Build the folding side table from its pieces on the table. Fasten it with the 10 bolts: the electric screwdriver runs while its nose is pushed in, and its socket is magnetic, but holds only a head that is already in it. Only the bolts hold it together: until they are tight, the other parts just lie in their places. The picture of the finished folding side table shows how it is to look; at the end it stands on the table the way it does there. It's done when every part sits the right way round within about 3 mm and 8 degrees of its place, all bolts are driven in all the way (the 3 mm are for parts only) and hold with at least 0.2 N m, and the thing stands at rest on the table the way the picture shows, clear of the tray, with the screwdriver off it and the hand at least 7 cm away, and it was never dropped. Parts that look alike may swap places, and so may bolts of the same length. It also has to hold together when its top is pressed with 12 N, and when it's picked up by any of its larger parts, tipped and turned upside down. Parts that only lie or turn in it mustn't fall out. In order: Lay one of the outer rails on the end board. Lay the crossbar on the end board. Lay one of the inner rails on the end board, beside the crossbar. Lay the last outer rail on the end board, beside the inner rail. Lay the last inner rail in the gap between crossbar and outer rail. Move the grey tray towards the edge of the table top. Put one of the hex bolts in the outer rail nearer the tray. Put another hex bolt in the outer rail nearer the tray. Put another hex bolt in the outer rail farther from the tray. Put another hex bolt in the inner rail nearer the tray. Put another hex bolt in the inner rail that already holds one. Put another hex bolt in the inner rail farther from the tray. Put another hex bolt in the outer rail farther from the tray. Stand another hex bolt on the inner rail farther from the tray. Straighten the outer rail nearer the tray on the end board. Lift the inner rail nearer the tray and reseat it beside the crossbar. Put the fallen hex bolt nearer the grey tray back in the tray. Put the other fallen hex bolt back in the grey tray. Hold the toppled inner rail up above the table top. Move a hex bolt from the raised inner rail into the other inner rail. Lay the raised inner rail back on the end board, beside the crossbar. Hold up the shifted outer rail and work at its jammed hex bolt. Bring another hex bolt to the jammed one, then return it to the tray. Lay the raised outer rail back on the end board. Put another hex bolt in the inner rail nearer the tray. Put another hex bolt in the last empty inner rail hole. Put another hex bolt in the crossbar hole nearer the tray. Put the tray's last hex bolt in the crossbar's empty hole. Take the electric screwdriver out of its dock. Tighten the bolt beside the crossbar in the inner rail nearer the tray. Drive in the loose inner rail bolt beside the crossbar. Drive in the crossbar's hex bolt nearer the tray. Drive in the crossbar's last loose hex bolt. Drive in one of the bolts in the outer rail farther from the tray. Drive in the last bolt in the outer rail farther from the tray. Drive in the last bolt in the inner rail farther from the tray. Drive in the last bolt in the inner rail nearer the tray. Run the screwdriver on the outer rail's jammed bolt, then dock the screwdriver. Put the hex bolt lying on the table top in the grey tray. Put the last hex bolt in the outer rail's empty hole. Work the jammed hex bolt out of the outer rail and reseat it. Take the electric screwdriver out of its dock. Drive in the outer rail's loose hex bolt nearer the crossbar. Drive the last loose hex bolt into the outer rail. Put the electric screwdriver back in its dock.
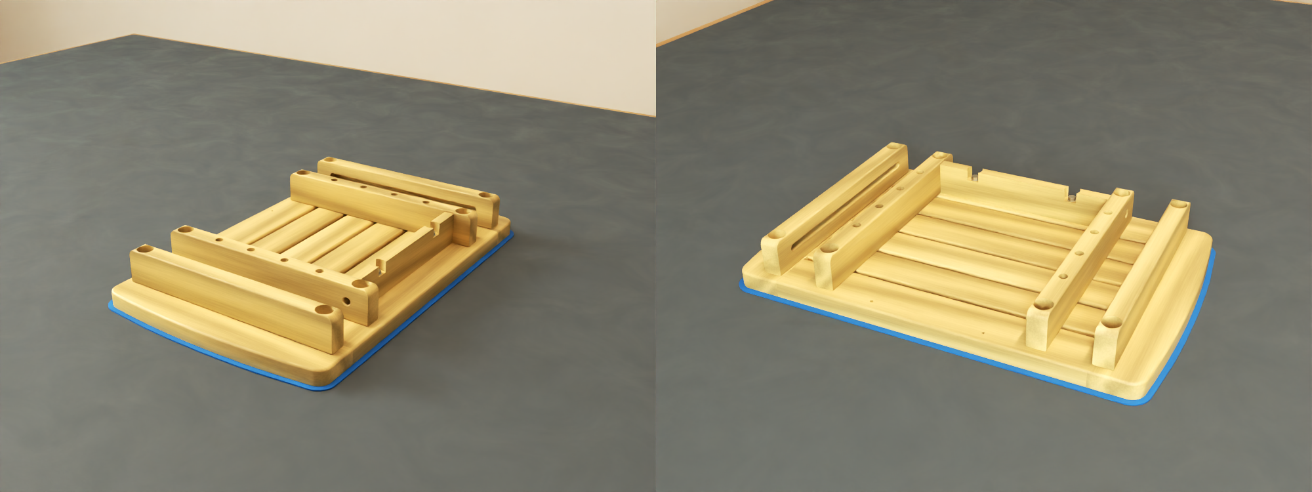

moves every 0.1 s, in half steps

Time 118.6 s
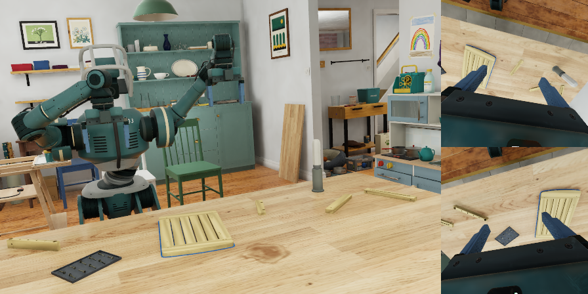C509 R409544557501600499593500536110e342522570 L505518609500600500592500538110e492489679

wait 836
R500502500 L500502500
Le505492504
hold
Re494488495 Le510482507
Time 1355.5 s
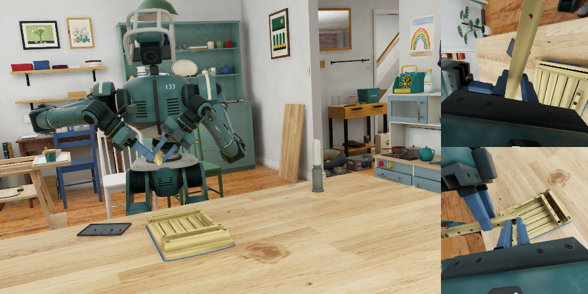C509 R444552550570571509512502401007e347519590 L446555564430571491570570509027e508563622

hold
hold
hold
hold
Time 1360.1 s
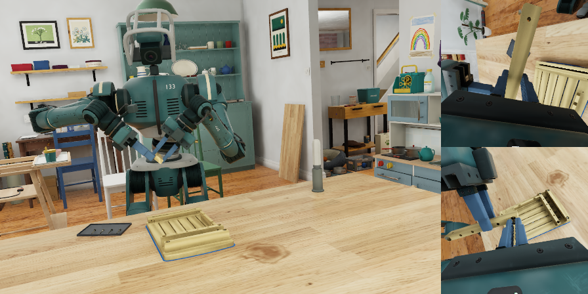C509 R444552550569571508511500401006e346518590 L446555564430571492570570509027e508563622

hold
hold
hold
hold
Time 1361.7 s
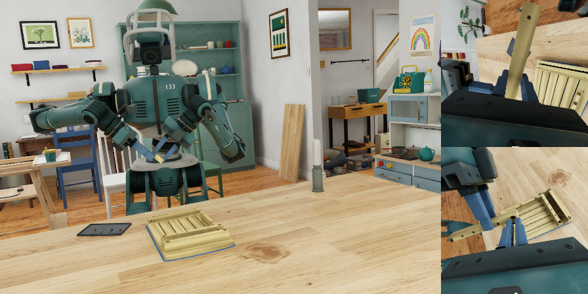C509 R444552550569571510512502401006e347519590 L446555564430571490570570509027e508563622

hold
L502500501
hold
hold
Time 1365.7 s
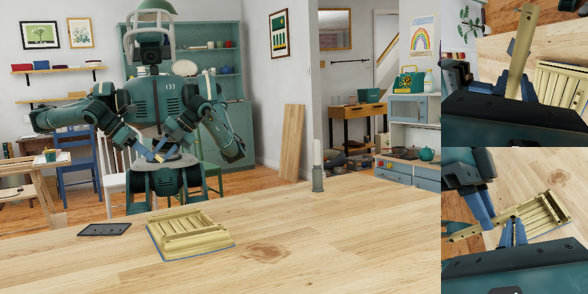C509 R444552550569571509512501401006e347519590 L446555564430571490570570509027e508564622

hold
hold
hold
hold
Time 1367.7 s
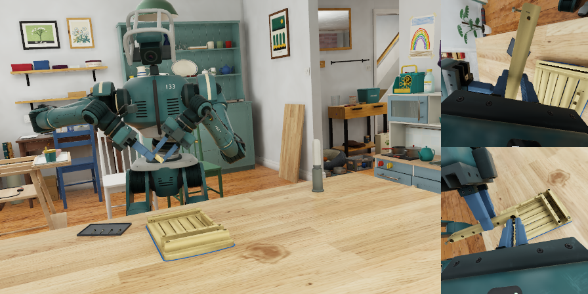C509 R444552550569571509512501401006e347518590 L446555564430571490570570509027e508564622

hold
hold
hold
hold
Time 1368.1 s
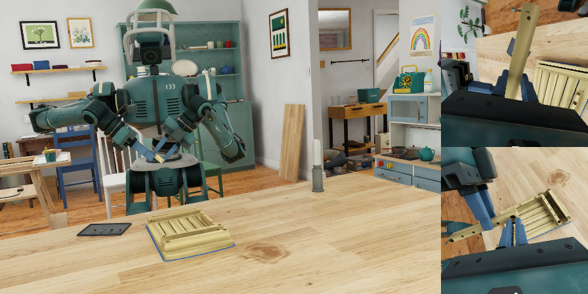C509 R444552550569571509512501401006e347518590 L446555564430571490570570509027e508564622

hold
R498498499
hold
R498498499
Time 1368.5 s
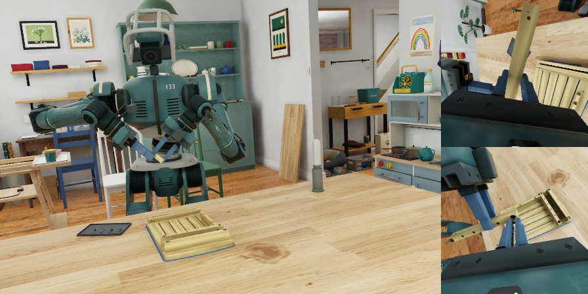C509 R444552550569571509512501401006e346518590 L446555564430571490570571509027e508564622

R498498499
hold
hold
hold
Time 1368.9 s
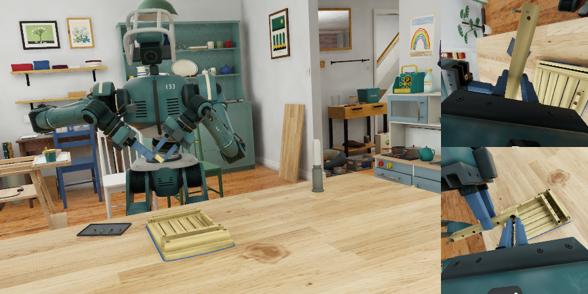C509 R444552550570571509512501401006e346518590 L446555564430571490570571509027e508564622

hold
hold
hold
hold
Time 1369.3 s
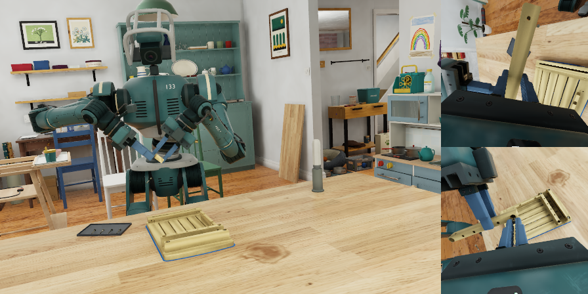C509 R444552550569571509512501401006e346518590 L446555564430571490570570509027e508564622

hold
hold
hold
R500500500
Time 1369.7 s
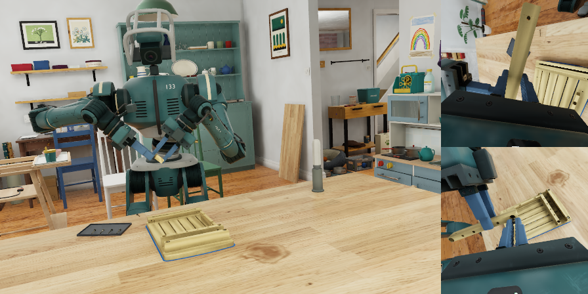C509 R444552550570571509512501401006e346518590 L446555564430571490570570509027e508564622

hold
R497498500
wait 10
R498500499
hold
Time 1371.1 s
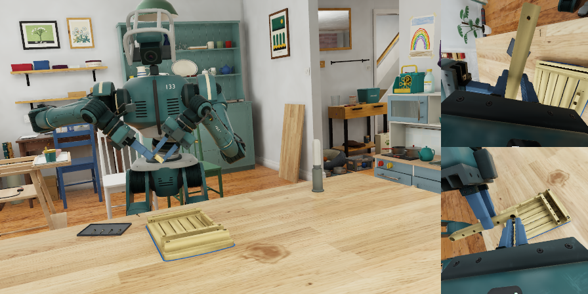C509 R443551550570571509512501401006e346518590 L446555564430571490570570509027e508564622

hold
R497498500
hold
hold
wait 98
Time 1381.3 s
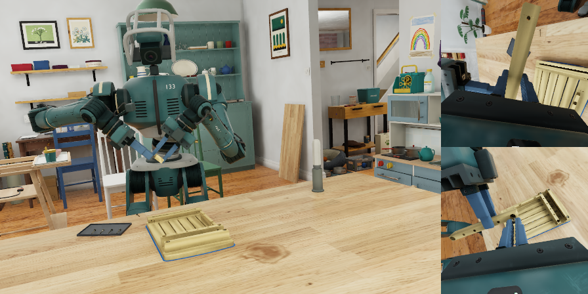C509 R443551550570571509512501401006e346518590 L446555564430571490570570509027e508564622

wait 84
R498498499
R496496499
R494496501
R494496501
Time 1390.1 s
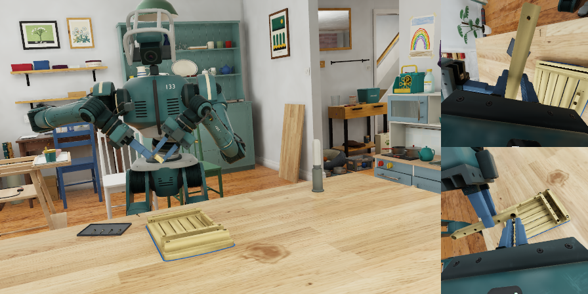C509 R442550550570571509512501401006e345518590 L446555564430571490570570509027e508564622

R496496499
R494496498
R494496498
R496494499
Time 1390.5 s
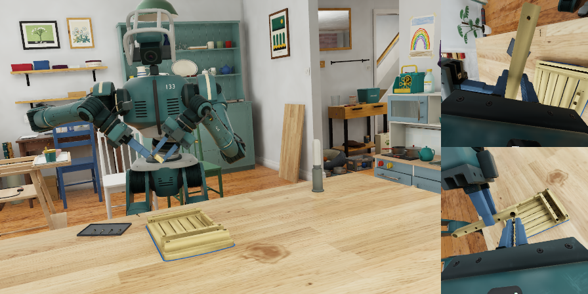C509 R441549550570571509512501401006e345518591 L446555564430571490570570509027e508564622

R496494499
R494494498
R493492500
R490490500
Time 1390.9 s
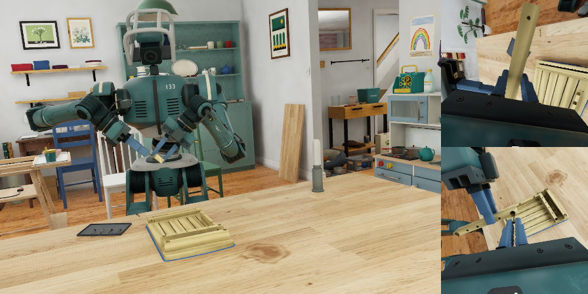C509 R440548549570571509512501401006e344517591 L446555564430571490570570509027e508564622

R490488500
R488486499
R488488499
R491490498
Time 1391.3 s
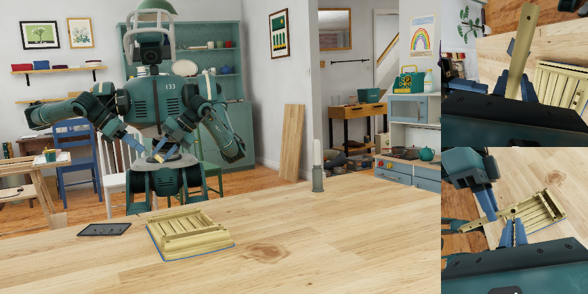C509 R437545549569571509512501401006e342516592 L446555564430571490570570509027e508564622

hold
hold
hold
hold
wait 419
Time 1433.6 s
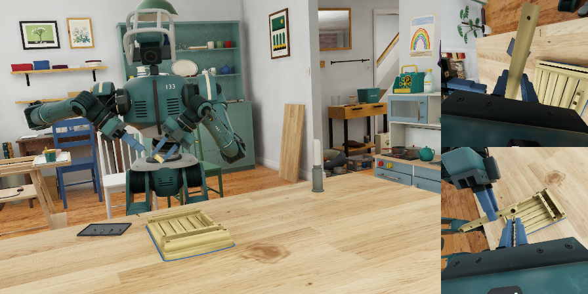C509 R437545549570571509512501401006e342516592 L446555564430571490570570509027e508564622

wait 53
R497496500
R487488498
R472478494499500502500
R453474489501502506500
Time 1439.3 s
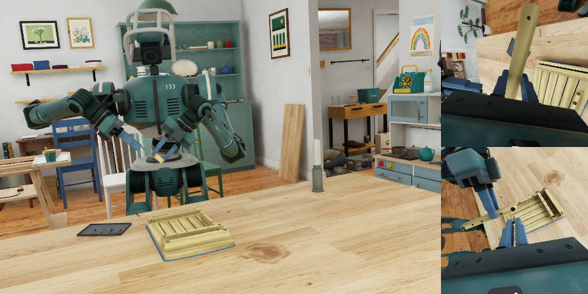C509 R434543548569572509512501401006e341515592 L446555564430571490570570509027e508564622

R436478484503504512500
R423494476504508521500
R415514470505510526500
R413526466504510531500
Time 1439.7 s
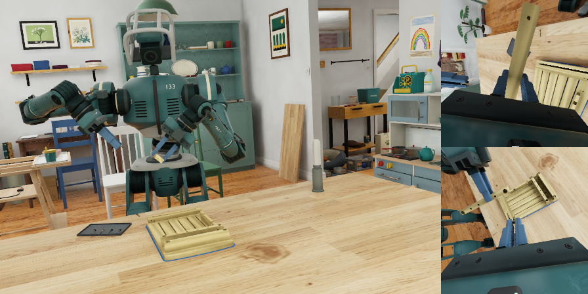C509 R418541544559580507506505400006e337510594 L446555564430571490570570509027e508564622

R414530467506510532500
R419534468505512534500
R420538467503512532500
R418538465501512531500e505484496
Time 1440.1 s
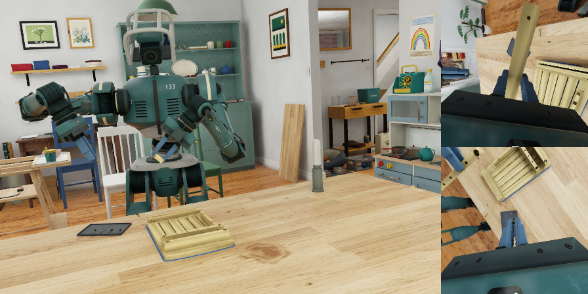C509 R403547537542591506497508400006e337508594 L446555564430571490570570509027e508564622

R415538466500514533500 Le500500500
R415536466500514533500
R418538465500514533500
R422536464498512529500
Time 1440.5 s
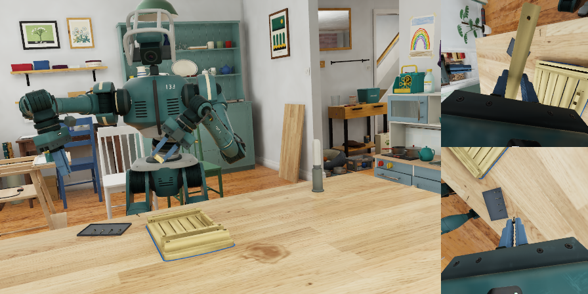C509 R382556529517598504484506402006e339507593 L446555564430571490570570509027e508564622

R424540468499510524500
R429538468498508519500
R441534472498506513500
R459524479
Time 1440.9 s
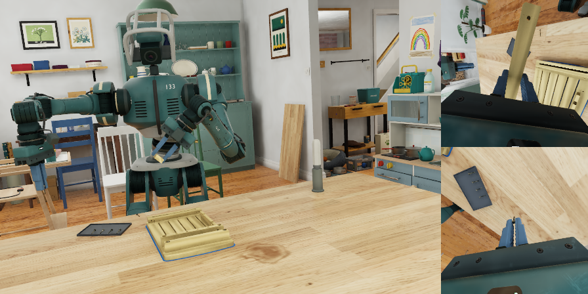C509 R367564522503600502477503403006e342508592 L446555564430571490570570509027e508564622

R474514488
R489506494
hold
R500500500
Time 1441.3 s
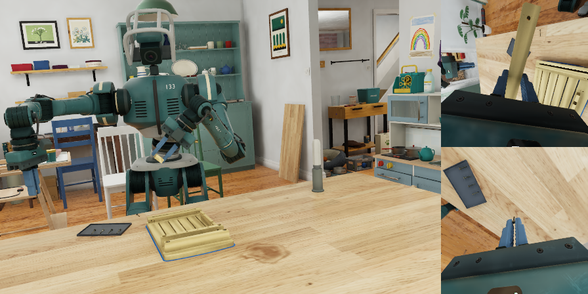C509 R364566520502600502477502403006e343509591 L446555564430571490570570509027e508564622

R500500500
hold
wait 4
B500500503
B500500512
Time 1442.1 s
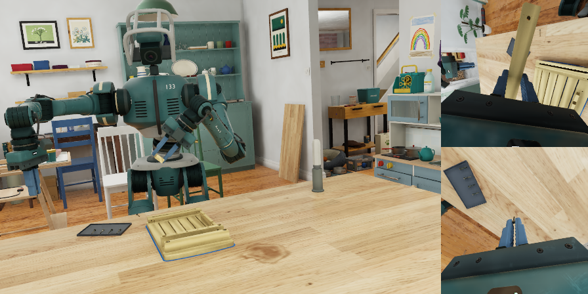C509 R365566520503600502477502403006e343509591 L447555564430571490570570509027e508564622

B500500527
B500500542
B500500554
B500500563
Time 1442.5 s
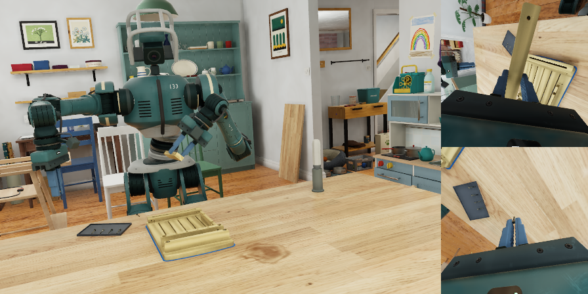C509 R387566512502600502491502400006e354509582 L462555567432571481568570519027e514564631

B499499570
B499499572
B500500571
B500500568
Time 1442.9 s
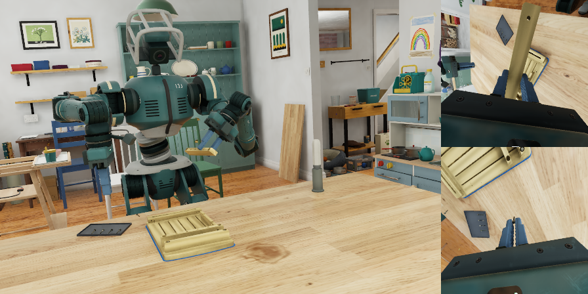C509 R424566507502600503512502401006e377509567 L486555577438571466563570533027e523564650

B500500560
B500500550
B500500538
B500500524
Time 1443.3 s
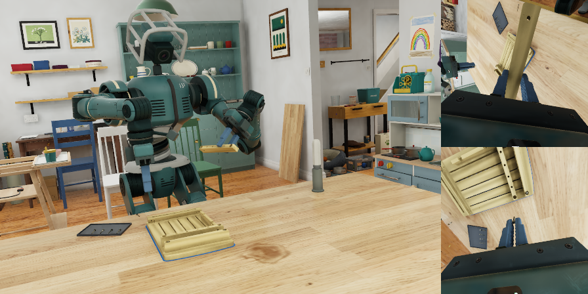C509 R449566508501600503526502403006e395509560 L500555585443571458558571541027e526564665

hold
hold
hold
hold
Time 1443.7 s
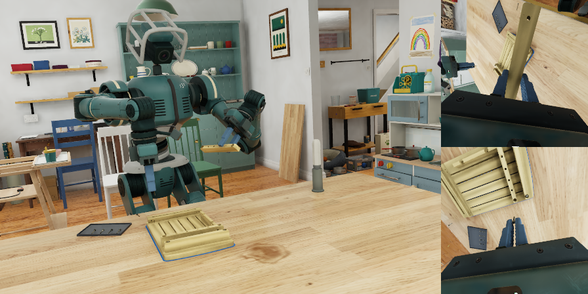C509 R449566508501600503526502404006e397509560 L500555586444571458557570542027e527564666

hold
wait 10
R500506500
R503520500
R506538499
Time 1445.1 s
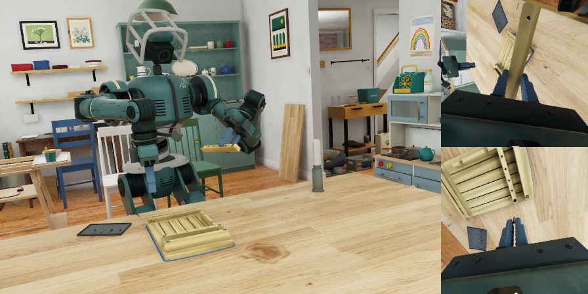C509 R450568508502600503526502404006e397510560 L500555586444571458557570542027e527564666

R510556500
R512568501500498500500
R510574503
R508570503
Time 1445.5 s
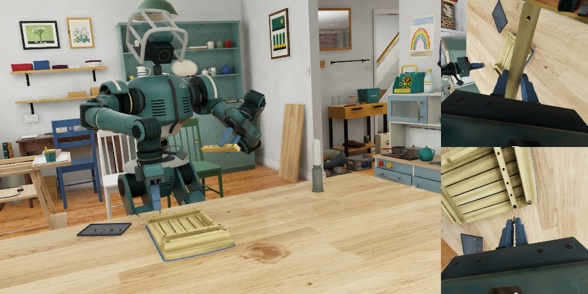C509 R452581508501600503527503404006e401517560 L500555586444571458557570542027e527564666

R504566501
R503554500500498500500
R500538500
R500522500
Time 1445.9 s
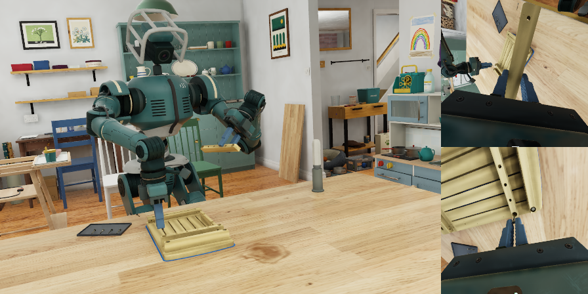C509 R453592508501600503528503404006e404523562 L500555586444571458557570542027e527564666

hold
R500502500
hold
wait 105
R500502500
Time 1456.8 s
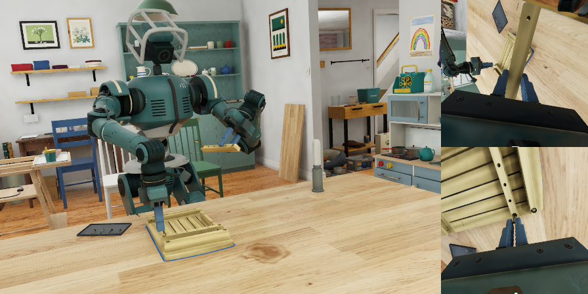C509 R453594508501600503528503404006e404523562 L500555586444571458557570542027e527564666

R501504498502500501500
R501506498
R500508500
R500512500
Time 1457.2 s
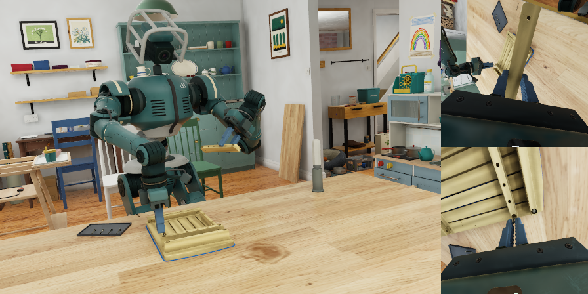C509 R453596508501600504528504404006e406524562 L500555586444571458557570542027e527564666

R500512500
R500508500
R500506500
R500506500
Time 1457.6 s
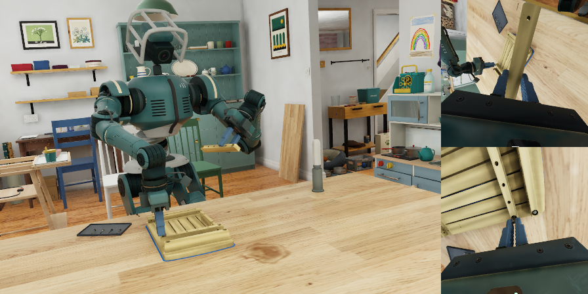C509 R453598508501600504528503404006e407525563 L500555586444571458557570542027e527564666

R501504498
R501502498
R499502502
hold
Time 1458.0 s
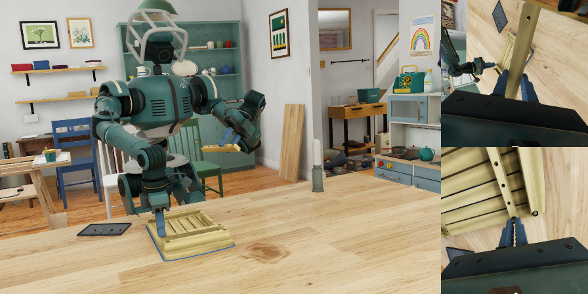C509 R453598508501600504528503404006e407526563 L500555586444571458557570542027e527564666

R497502500
hold
R498502499
hold
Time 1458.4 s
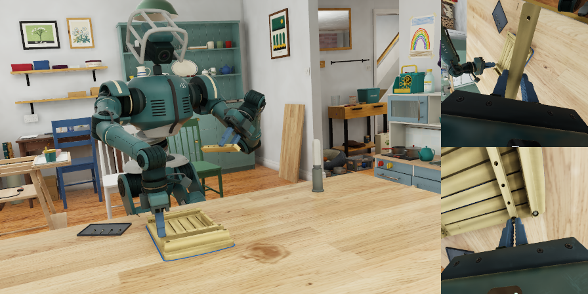C509 R453599508501600504528503404006e407526563 L500555586444571458557570542027e527564666

R498504499
hold
hold
R500502500
hold
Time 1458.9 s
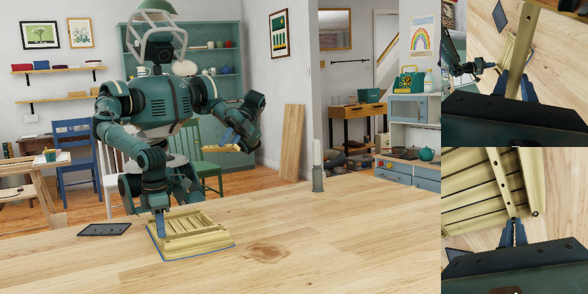C509 R453599508501600504528503404006e408526563 L500555586444571458557570542027e527564666

hold
hold
hold
hold
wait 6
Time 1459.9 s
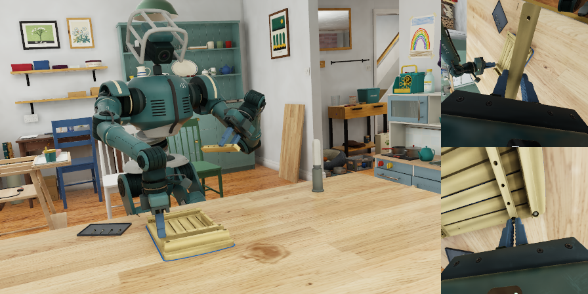C509 R453599508501600504528503404006e408526563 L500555586444571458557570542027e527564666

hold
hold
hold
hold
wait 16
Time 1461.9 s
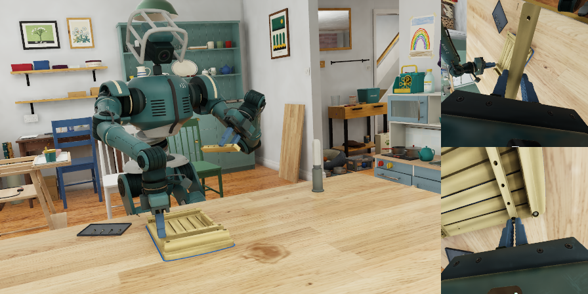C509 R453599508501600504528503404006e408526563 L500555586444571458557570542027e527564666

hold
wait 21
R499500502500500500514
R499500502500500500505
R498500499
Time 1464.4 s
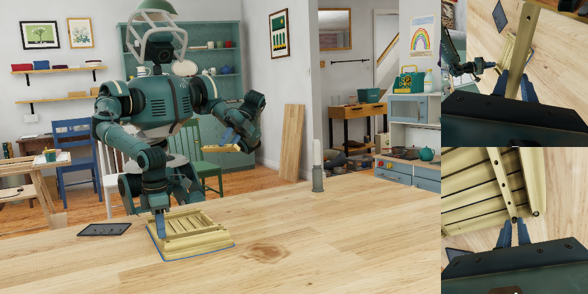C509 R453599508501600504528503404011e407526563 L500555586444571458557570542027e527564666

hold
hold
hold
hold
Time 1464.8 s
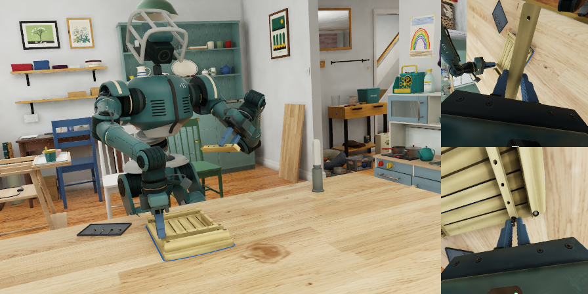C509 R453599508501600504528503404011e407526563 L500555586444571458557570542027e527564666

hold
hold
hold
hold
